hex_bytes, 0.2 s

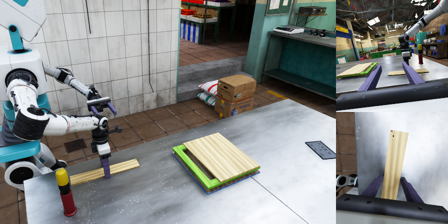R -274 782 879, 2 100 0, 42 0 -91, 67. L -311 633 1141, 50 0 -86, -86 1 -50, 76. Base. Camera 1555, 1 47 88, 100 -2 0

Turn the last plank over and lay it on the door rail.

800800800800800800C9080080080080080080068D800800800
